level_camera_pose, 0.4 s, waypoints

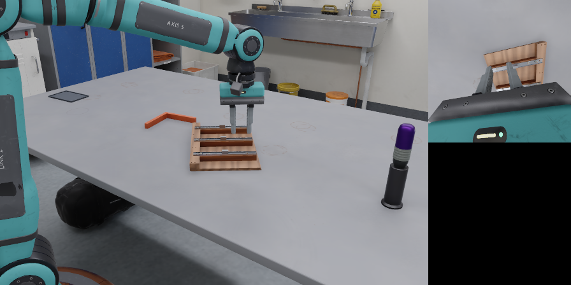R 69 403 998, 1 100 -1, -100 1 -2, 30. Base. Camera 526, 0 41 91, 100 1 0
R517601499501600499400501498030 B500500500

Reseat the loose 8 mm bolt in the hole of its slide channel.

R495608511500600500400500498030
